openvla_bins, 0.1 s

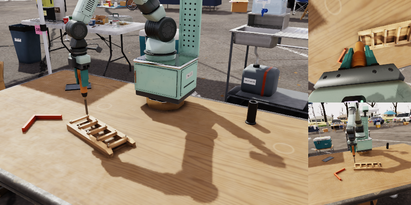R -307 -87 1253, 1 92 40, 69 29 -67, 34. Camera 616, 0 -92 -40

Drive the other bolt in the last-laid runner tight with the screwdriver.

129 128 128 128 128 128 0
